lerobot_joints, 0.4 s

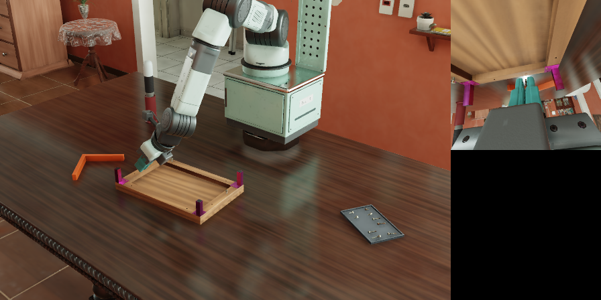R joints -21 62 -16 101 -51 34 -36, 484 -103 63, 7 -64 -76, 100 9 2, 6. Camera 1365 983 815, -67 -58 -46, -65 76 0
{"j1.pos": -21.0, "j2.pos": 61.8, "j3.pos": -16.4, "j4.pos": 101.4, "j5.pos": -51.0, "j6.pos": 33.6, "j7.pos": -35.6, "grip.pos": 7}

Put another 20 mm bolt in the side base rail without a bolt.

{"j1.pos": -21.0, "j2.pos": 63.4, "j3.pos": -16.9, "j4.pos": 100.8, "j5.pos": -51.5, "j6.pos": 32.5, "j7.pos": -34.8, "grip.pos": 4}
